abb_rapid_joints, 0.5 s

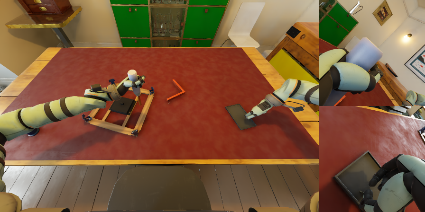R joints 73 83 -99 67 -63 90 22, 430 -488 19, 2 -6 -100, -36 93 -7, 2, tips 15 29 91, 15 50 92, 5 37 62. L joints 51 66 -56 119 40 14 111, 462 47 243, -24 -97 6, -97 23 -5, 0, tips 30 -55 85, 16 -29 61, 5 -28 60. Torso joints 191. Base. Head 0 46. Camera 171 -1 537, 54 0 -84, 0 -100 0
T_ROB_R: MoveAbsJ [73.3,83.1,-98.7,66.5,-62.9,89.6,21.8], vmax, fine, tool0;
T_ROB_R: g_MoveTo 1.6;
T_ROB_R: Set_thumb [14.5,29.0,90.5];
T_ROB_R: Set_index [15.1,49.8,91.5];
T_ROB_R: Set_middle [5.4,36.6,62.0];
T_ROB_L: MoveAbsJ [51.3,65.8,-55.7,118.9,40.4,14.1,110.6], vmax, fine, tool0;
T_ROB_L: g_MoveTo 0.0;
T_ROB_L: Set_thumb [30.1,-55.2,84.9];
T_ROB_L: Set_index [16.1,-28.9,60.7];
T_ROB_L: Set_middle [4.5,-27.9,60.0];
Set_torso [191.4];
Set_base [0.0,0.0,0.0];
Set_head [-0.1,46.0];

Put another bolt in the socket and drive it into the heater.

T_ROB_R: MoveAbsJ [71.1,81.1,-98.4,64.0,-61.9,88.4,19.9], vmax, fine, tool0;
T_ROB_R: Set_thumb [14.6,29.5,90.9];
T_ROB_R: Set_index [15.2,49.3,91.7];
T_ROB_R: Set_middle [5.3,36.7,62.2];
T_ROB_L: MoveAbsJ [51.4,66.0,-55.7,119.0,40.4,13.8,110.6], vmax, fine, tool0;
T_ROB_L: Set_thumb [28.3,-59.3,82.7];
T_ROB_L: Set_index [17.4,-37.0,44.8];
T_ROB_L: Set_middle [4.6,-37.1,47.1];
Set_base [0.0,-0.1,0.0];
Set_head [-0.3,45.9];
